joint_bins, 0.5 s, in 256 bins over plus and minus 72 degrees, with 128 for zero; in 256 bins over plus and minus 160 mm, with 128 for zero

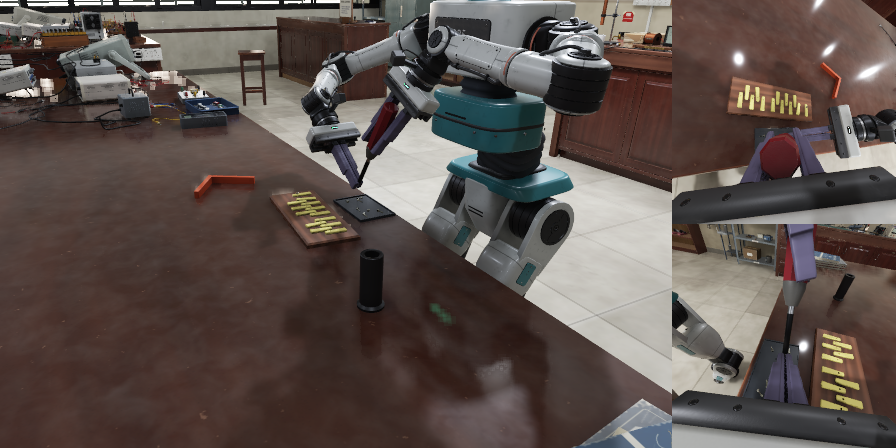R joints 58 49 -79 106 -72 47 -58, 403 -27 67, -6 78 -63, 100 8 0, 2. L joints 82 47 -80 136 -113 71 -79, 402 50 183, 38 -42 -82, 7 -87 48, 33. Torso joints 322. Base. Camera 973 1037 489, -40 -82 -40, -90 44 0

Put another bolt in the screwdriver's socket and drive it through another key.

128 128 128 128 128 128 128 0 128 128 128 128 127 128 128 0 128 128 128 128
